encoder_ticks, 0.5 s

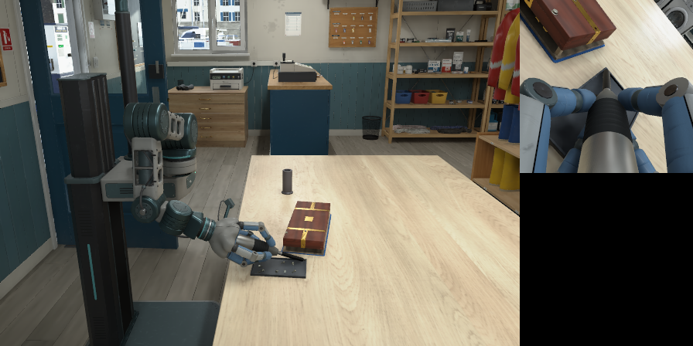R joints 52 43 65 115 -63 11 -4, 434 -394 807, 89 11 -44, 11 -99 -3, 25, tips 0 -27 156, 29 0 156, 0 16 156, -16 0 156. Torso joints 578. Base. Camera 430 -1495 1374, -1 95 -30, 100 1 -1
2641,2541,2791,3359,1328,2176,2002,25,0,-27,156,29,0,156,0,16,156,-16,0,156,578,0,0,2048

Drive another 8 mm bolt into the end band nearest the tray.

2637,2538,2787,3356,1332,2180,1987,10,1,0,141,-15,-10,126,9,-13,137,12,-11,137,578,0,0,2048
